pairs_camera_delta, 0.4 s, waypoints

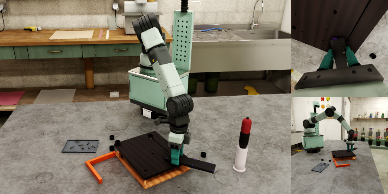R 121 232 1076, 0 91 41, 38 -38 84, 41. Camera 712, 0 -92 -40

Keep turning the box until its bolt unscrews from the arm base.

position x=+5 y=-1 z=+0 rotation rx=+0.0 ry=-20.9 rz=-9.1 grip=-10
